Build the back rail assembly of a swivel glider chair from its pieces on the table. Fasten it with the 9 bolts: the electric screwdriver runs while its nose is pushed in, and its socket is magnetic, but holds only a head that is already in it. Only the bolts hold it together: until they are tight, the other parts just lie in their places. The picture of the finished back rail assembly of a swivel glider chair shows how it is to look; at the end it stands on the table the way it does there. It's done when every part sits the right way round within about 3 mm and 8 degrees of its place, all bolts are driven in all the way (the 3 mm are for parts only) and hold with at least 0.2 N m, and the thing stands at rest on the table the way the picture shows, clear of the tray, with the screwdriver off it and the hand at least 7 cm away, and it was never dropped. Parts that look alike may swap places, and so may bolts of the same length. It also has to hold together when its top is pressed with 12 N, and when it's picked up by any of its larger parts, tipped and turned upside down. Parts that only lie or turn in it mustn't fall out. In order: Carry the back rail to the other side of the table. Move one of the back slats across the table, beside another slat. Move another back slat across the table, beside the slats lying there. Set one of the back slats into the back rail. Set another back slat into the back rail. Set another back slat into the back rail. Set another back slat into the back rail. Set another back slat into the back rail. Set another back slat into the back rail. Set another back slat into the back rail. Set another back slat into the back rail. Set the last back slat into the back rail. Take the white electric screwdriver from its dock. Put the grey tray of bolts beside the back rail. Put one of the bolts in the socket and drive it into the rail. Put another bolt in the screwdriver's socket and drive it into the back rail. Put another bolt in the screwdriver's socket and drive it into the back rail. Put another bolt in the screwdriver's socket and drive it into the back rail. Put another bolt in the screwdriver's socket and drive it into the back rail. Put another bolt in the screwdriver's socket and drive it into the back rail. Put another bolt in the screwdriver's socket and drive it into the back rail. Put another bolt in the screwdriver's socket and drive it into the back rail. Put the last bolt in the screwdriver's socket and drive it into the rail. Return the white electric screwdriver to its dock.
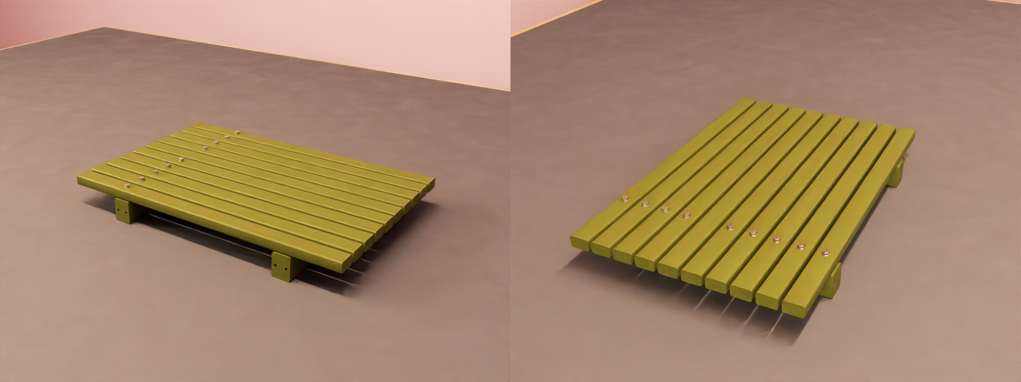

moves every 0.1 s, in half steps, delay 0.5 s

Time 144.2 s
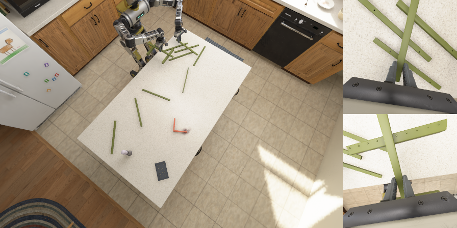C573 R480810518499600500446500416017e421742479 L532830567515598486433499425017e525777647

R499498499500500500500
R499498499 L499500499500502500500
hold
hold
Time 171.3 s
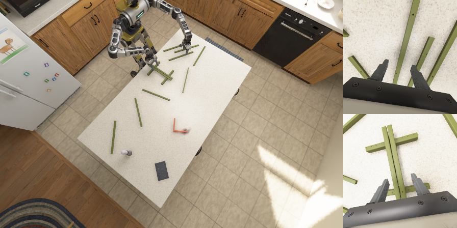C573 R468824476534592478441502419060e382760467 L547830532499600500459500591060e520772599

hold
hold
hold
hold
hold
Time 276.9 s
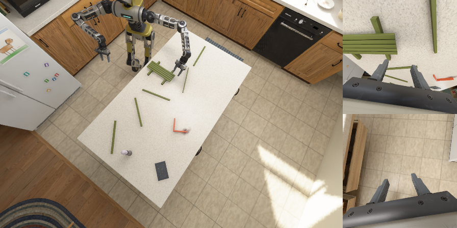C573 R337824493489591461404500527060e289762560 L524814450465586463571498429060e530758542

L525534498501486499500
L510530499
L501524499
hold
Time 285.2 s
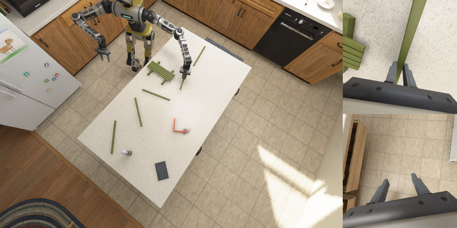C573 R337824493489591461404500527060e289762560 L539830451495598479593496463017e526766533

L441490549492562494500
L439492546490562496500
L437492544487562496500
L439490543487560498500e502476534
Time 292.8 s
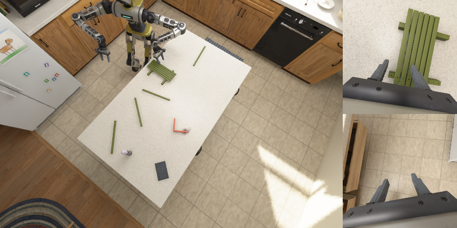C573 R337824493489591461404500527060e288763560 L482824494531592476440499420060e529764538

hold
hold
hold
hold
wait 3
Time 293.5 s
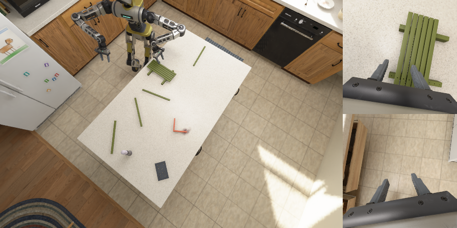C573 R337824493489591461404500527060e288763560 L482824494533591476441501419060e529765538

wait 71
L513500502500494500500
L541500505501480501500
L571500510500466503500
L590498513501456504500
L600498514501452504500
L603498514501452504500
L602498516501452504500
L599500516501450504500
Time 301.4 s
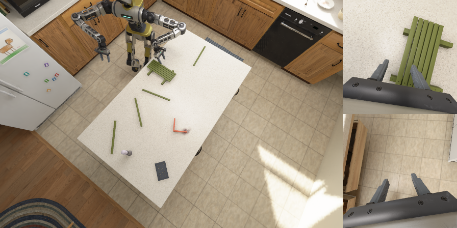C573 R337824493489591461404500527060e288763560 L490824496535592481453500412060e531758543

L597500514500450506500
L596498513499452504500
L595498514499452504500
L593498513499452504500
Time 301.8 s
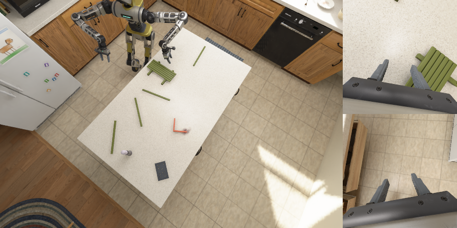C573 R337824493489591461404500527060e288763560 L510824498537593494483500401060e532746552

L593498513499452504500
L592498514499452504500
L590496515497452503500
L589496514497452503500
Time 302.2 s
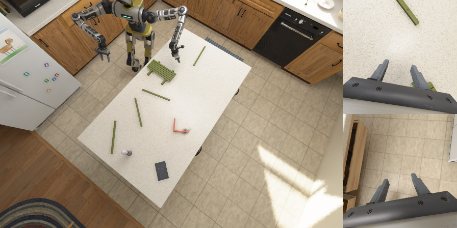C573 R337824493489591461404500527060e288763560 L534824502532594508525500403060e531737559

L588498513499454501500
L583502508497458500500
L575502508497464500500
L561502508499470501500
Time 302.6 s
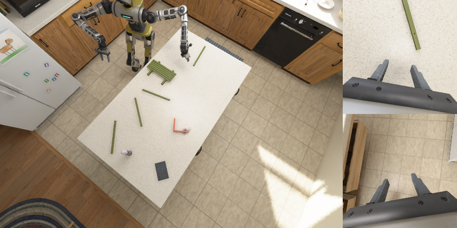C573 R337824493489591461404500527060e288763560 L552823505524596517555500417060e531737560

L541504508499478501500
L523512503499488499500
L510514502
hold
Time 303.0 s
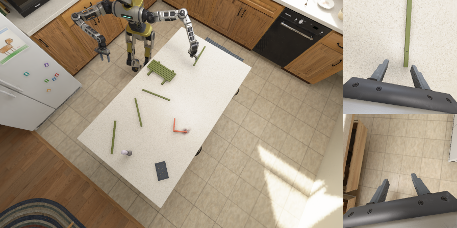C573 R337824493489591461404500527060e288763560 L570823507516596522580500440060e532742556

hold
hold
L501500499
hold
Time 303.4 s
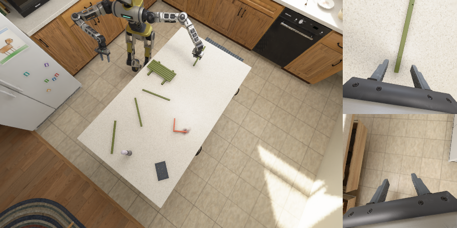C573 R337824493489591461404500527060e288763560 L578825508512597523587500452060e532747552

hold
hold
hold
hold
hold
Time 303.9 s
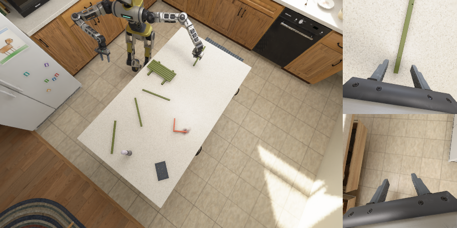C573 R337824493489591461404500527060e288763560 L578825509513597523587500451060e532747552

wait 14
L500500500500500500476
L496516496
L493536490
L490552487
L490556487499500501500
L490552490
L494544494
L497534497
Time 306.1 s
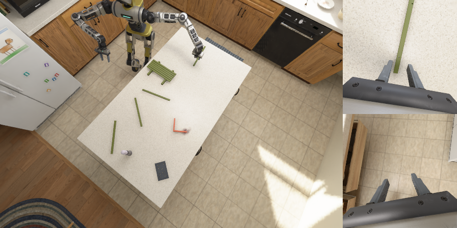C573 R337824493489591461404500527060e288763560 L578828508513597523587500451036e532749550

L499526499
L500516500
hold
hold
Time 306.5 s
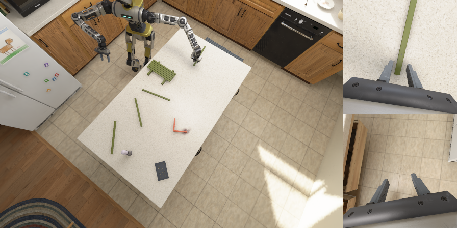C573 R337824493489591461404500527060e288763560 L576839505512597522587500451036e532755546

L500500500500500500464
hold
hold
hold
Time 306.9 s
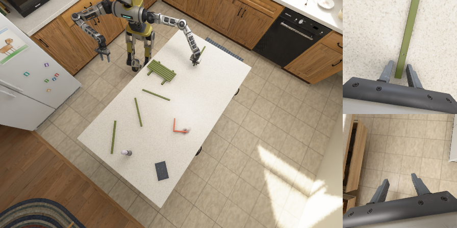C573 R337824493489591461404500527060e288763560 L575844505512597522587500451036e532757545

hold
hold
hold
hold
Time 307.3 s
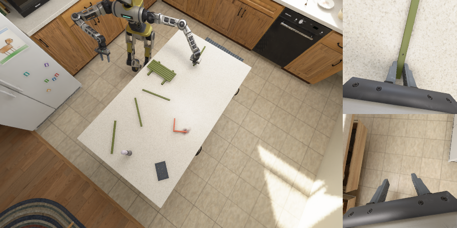C573 R337824493489591461404500527060e288763560 L576844505512597522587500451017e532757545

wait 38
L500486500
L500458497
L493436496501502499500
L475434494503510500500
L453446492501520501500
L432462491500532500500
L417474489500540500500
L410480490501542501500e500474528
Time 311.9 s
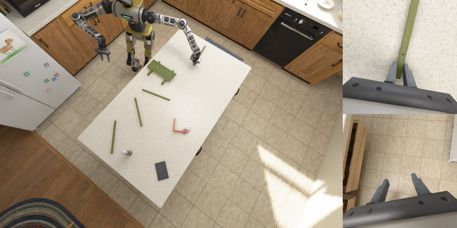C573 R337824493489591461404500527060e288763560 L576840505512597522587500451017e532755546

L405484492501542501500
L405486492500542500500
L403486492500542500500
L400486491501542501500
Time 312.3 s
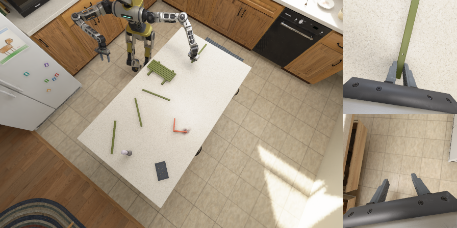C573 R337824493489591461404500527060e288763560 L566828503516597520579500439017e532745553

L401488490501542501500
L401492487501542501500
L403492486501542501500
L405490489500542500500
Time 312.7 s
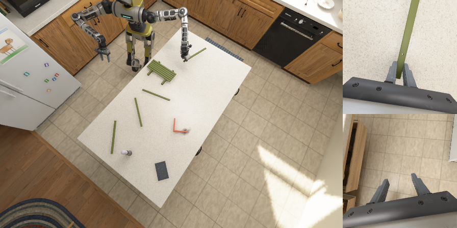C573 R337824493489591461404500527060e288763560 L546824501522597514555500417017e532740558

L404486490500542500500
L400484489500542500500
L398484487500542500500
L400486489500542500500
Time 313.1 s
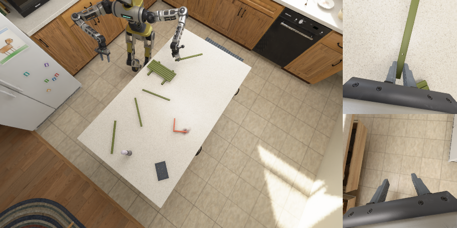C573 R337824493489591461404500527060e288763560 L524821498525597507525500403017e532740557

L403488489500542500500
L403488489501542501500e471574430
L403486489501542501500
L404484490500542500500
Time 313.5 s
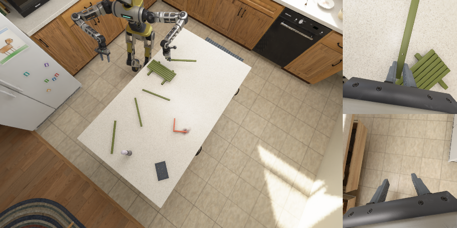C573 R337824493489591461404500527060e288763560 L502818496526597498493500400017e532747551

L405484492500542500500e443552424
L405486489500542500500e439524423
L407488487500542500500e439504428
L417490489500538500500e444490440
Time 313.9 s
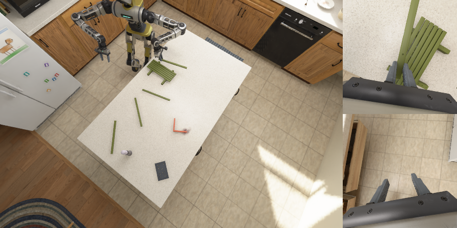C573 R337824493489591461404500527060e289762560 L478815493523597490458500409017e526767533

L429492490499532501500e451484453
L438492493499526501500e457484461
L448490495500520500500e464484468
L462492495500516500500
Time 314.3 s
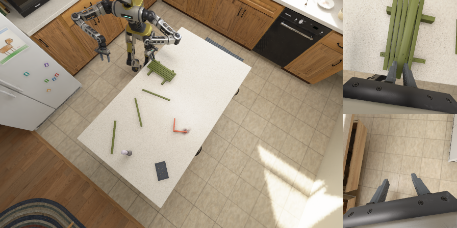C573 R337824493489591461404500527060e289762560 L457812490519597483431501428017e513774516

L477496497500510500500e485490487
L492498500500504500500
hold
L500500500
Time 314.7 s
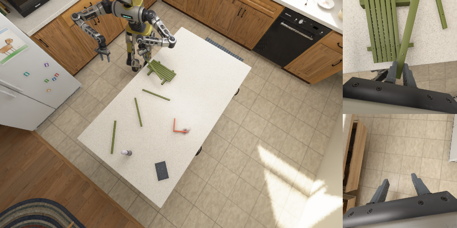C573 R337824493489591461404500527060e289762560 L443810489515597479417500444017e505772508

hold
hold
hold
B500500497
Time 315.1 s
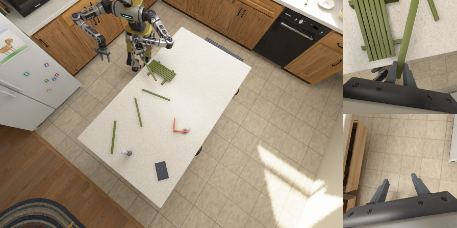C573 R337824493489591461404500527060e289762560 L437809488513597478413501451017e501769505

R493500504500502500500 L493500498497502500500 B500500487
R479500515500506500500 L479500495497506500500 B500500471
R466500528500510500500 L460500494500510500500 B500500456
R460500536500512500500 L452498494500512500500 B500500444
R464500535500512500500 L456498495499512499500 B500500436
R474500531500510500500 L466498500499510499500 B500500433
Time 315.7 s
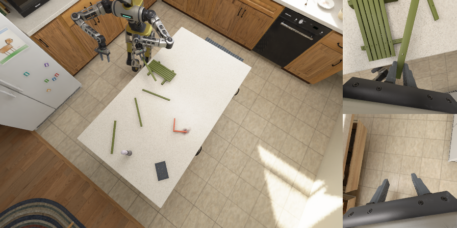C573 R335824494488591461404500529060e288762562 L435809487512597477412500453017e499770503

R486502520 L479500501 B500500435
R499502504 L497500500 B500500443
R507500487500496500500 L514500497499496501500 B500500454
R516498471500492500500 L528500495501492501500 B500500469
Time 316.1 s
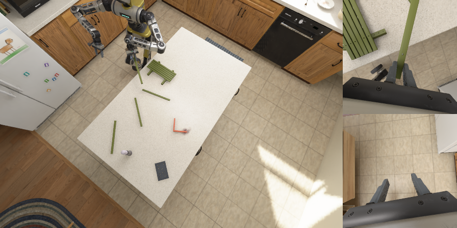C573 R314824515479591465414500552060e282762591 L409809484507597475403500476017e475771487

R523500458500490500500 L540500492500490500500 B500500486
R528500454500488500500 L547500491500488500500 B504500497
R525500459500490500500 L543500492500488500500 B513500501
R515500472500492500500 L527500493 B524500501
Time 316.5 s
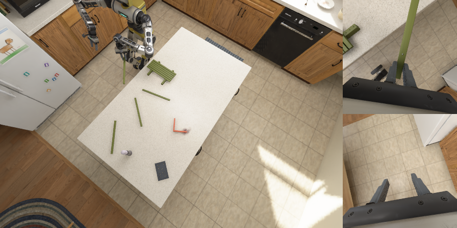C573 R301825534473591469425500566060e283762612 L389809487502596474400501493017e456771479

R506502483e500494483 L511500495 B534500500
L504500499500498500500e506494500 B543500500
Re500498497 B551500500
Le500492500 B557500501
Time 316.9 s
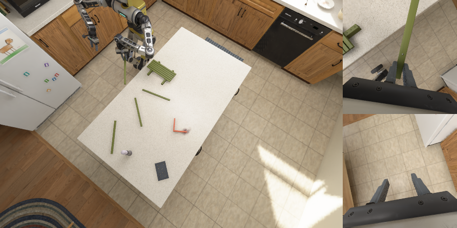C573 R303824527474591468422500562060e283763608 L393809484503597474401500488017e458770476

R500504500e500506500 B562500501
Le500492500 B565500500
B566500500
B566500501
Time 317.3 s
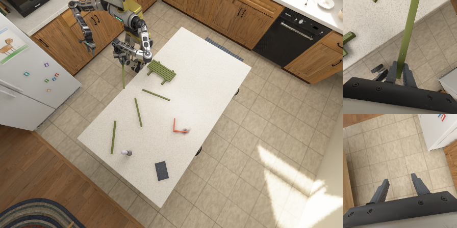C573 R295824513475591467421500561060e276762596 L386808472503597474401500487017e453771466

B564500501
B560500500
B554500500
B547500500
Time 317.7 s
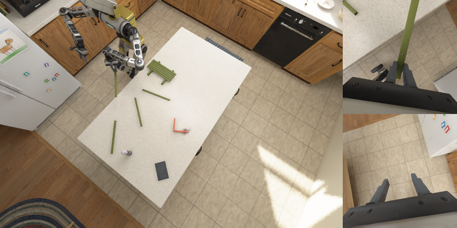C573 R278824491475591467421500561060e259762574 L369809450504597474401500487017e437770445

B538500500
B529500500
B519500501
B509500501
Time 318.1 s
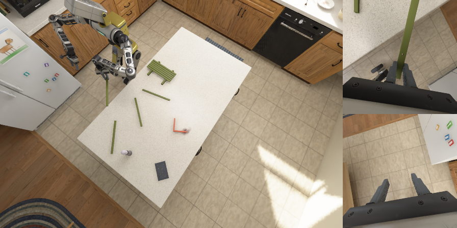C573 R260825466475591467420500561060e239761547 L351809425504597475401500486017e416769418

R503498500 L503498500 B501500502
R504498496500498500500 L506498500 B499500507
R507500490500496500500 L511500500499498499500 B500500514
R510500482500496500500 L517502497500494500500 B500500522
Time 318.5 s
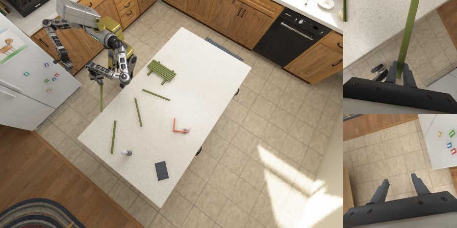C573 R252825455475591467420500561060e231761536 L343809414504597475401500486017e408769407

R514500480500494500500 L523500498500494500500 B500500528
R517500480500494500500 L524498499500494500500 B501500534
R514500480500496500500 L521500499500494500500 B501500539
R514500483500494500500 L520502500500494500500 B500500545
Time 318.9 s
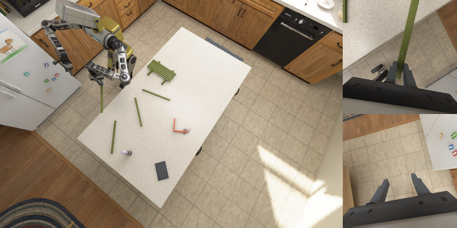C573 R253824453476591466419500559060e230761534 L345809414504597474401500485017e410769408

R516500485500494500500 L521500502499496499500 B500500551
R517500486500496500500 L520498503499496499500 B500500556
R516500485500496500500 L518500502500494500500 B500500560
R516500488500496500500 L517500503 B500500565
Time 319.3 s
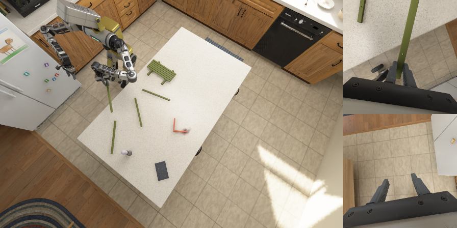C573 R265824438482591463411500546060e232762514 L362809414508597476405500469017e428769416

R516500490500496500500 L515498504500496500500 B500500569
R514500492500496500500 L513500504499496499500 B500500572
R513500493500496500500 L513500504499496499500 B500500575
R511500495500496500500 L511500506 B500500578
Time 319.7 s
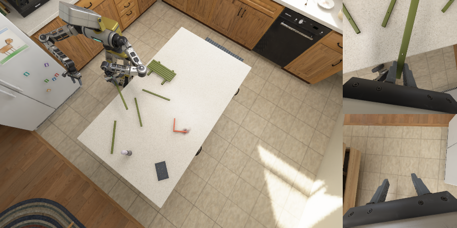C573 R281824423488591461404500529060e235762496 L381809417513597477412500453017e443768427

R513498496 L508500506500498500500 B500500581
R511498497500498500500 L508500506500498500500 B500500582
R507500499 L507500504500498500500 B500500583
R504500499499498499500 L503498503500498500500 B500500584
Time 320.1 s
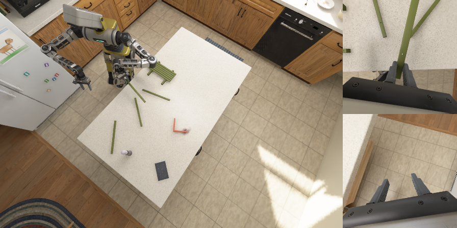C573 R312824406500591460400500502060e249763462 L410809428519596481428500430017e468768457

R503500500 L501498501 B500500584
L501500501 B500500583
B500500582
R497500500 L499500499 B500500581
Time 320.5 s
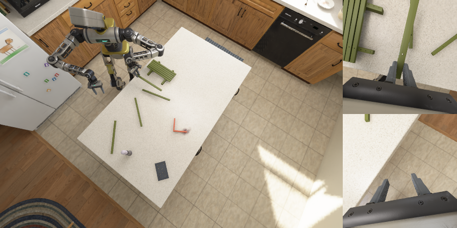C573 R340824399509592461402500478060e264763443 L430809443522597486447500416017e479767481

R494500500 L497500497 B500500579
R494500500500502500500 L497500494 B500500577
R493500498 L497498494501502499500 B500500574
R490500496500502500500 L497498491501504499500 B500500570
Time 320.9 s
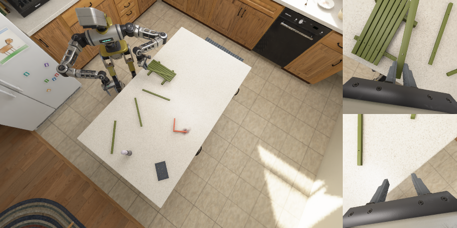C573 R377824400521591465413501451060e294763418 L450809468525597493473500404017e486767523

R489500494500502500500 L496500490 B500500566
R486500494500504500500 L496500487499502499500 B500500562
R486500494 L497500486499504499500 B500500558
R486500491500504500500 L497498486500504500500 B500500553
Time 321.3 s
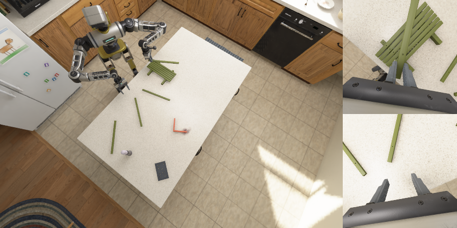C573 R404824408528591470427500432060e320763406 L460809491526597500496501400017e482767552

R485500490500504500500 L499498484500504500500 B500500547
R483500488500504500500 L499500482500506500500 B500500541
R482500487500506500500 L499500482 B500500536
R482500487500506500500 L497500480499504499500 B500500530
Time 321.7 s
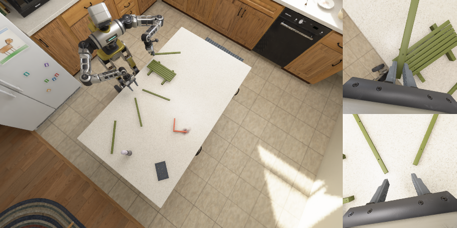C573 R420824417532591475438500422060e335763402 L464809507526597503512500401017e477768568

R482500487500506500500 L499500479499506499500 B500500523
R480500486500506500500 L499498479500506500500 B500500517
R480500483500506500500 L499498479501506499500 B500500511
R480500483500504500500 L499500479501506499500
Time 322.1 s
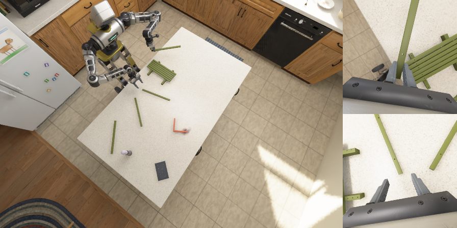C573 R431824424535591479446500416060e350763399 L465809518525597506521501402017e470769582

R480500486500504500500 L499500479500506500500
R485500490500504500500 L500500483500504500500
R492500494 L500500492
R497500497500502500500 L500500497
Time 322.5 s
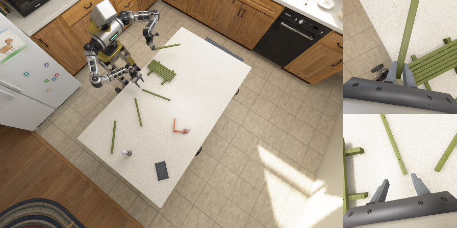C573 R434824426535591479448500415060e356763398 L465809521525597506524500403017e467769587

R499500499
hold
hold
hold
